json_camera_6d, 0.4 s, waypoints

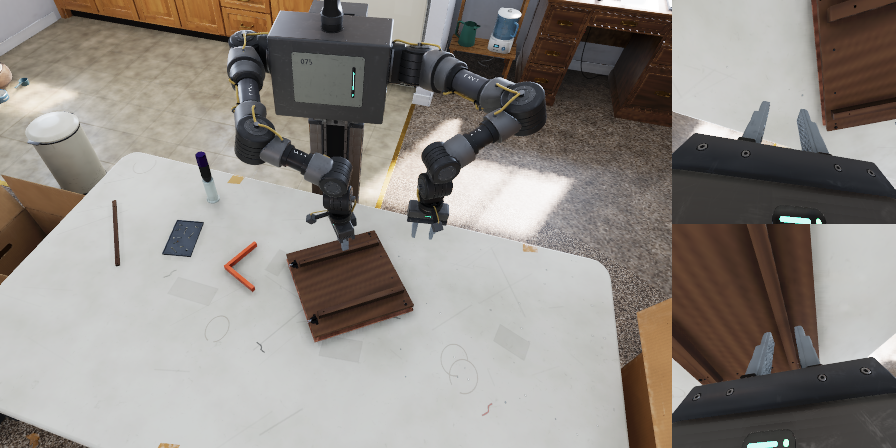R 21 56 1360, 7 62 78, -33 -72 61, 30. L 259 29 1308, -1 64 77, -99 -11 8, 40. Base. Camera 1166, 1 -65 -76
{"right": {"position": [0.021, 0.056, 1.360], "rotation": [-0.940, 0.305, -0.155, -0.334, -0.720, 0.608], "gripper": 0.030}, "left": {"position": [0.259, 0.029, 1.308], "rotation": [-0.132, 0.760, -0.636, -0.991, -0.105, 0.079], "gripper": 0.040}, "base": [0.000, 0.000, 0.000]}

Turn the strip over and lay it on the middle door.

{"right": {"position": [-0.026, 0.056, 1.335], "rotation": [-0.943, 0.248, -0.223, -0.334, -0.724, 0.604], "gripper": 0.030}, "left": {"position": [0.259, 0.029, 1.308], "rotation": [-0.132, 0.760, -0.637, -0.991, -0.105, 0.079], "gripper": 0.040}, "base": [0.000, 0.000, 0.000]}
